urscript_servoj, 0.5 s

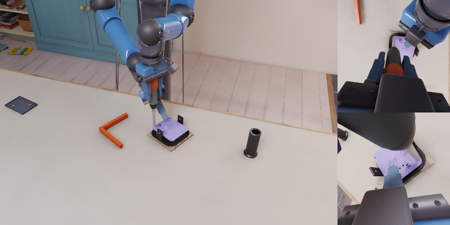R joints -50 15 57 14 -27 11, 431 236 60, 36 60 -71, 56 -75 -35, 0. L joints -1 7 101 0 -109 -120, 478 209 188, 1 1 -100, -85 52 0, 37. Torso joints 795. Base. Camera 1297 530 807, -74 -24 -62, -31 95 0
servoj([-0.8667, 0.2534, 0.9885, 0.2443, -0.4762, 0.1911]) # right
rq_move(255) # right
servoj([-0.0218, 0.1301, 1.7705, -0.0087, -1.8948, -2.1020]) # left
rq_move(155) # left
set_torso([0.795])
set_base([0.000, 0.000, 0.0000])

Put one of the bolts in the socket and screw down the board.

servoj([-0.8670, 0.2527, 0.9894, 0.2432, -0.4760, 0.1923]) # right
rq_move(252) # right
servoj([-0.0212, 0.1283, 1.7597, -0.0087, -1.8816, -2.1026]) # left
rq_move(182) # left
set_base([0.000, 0.000, -0.0002])
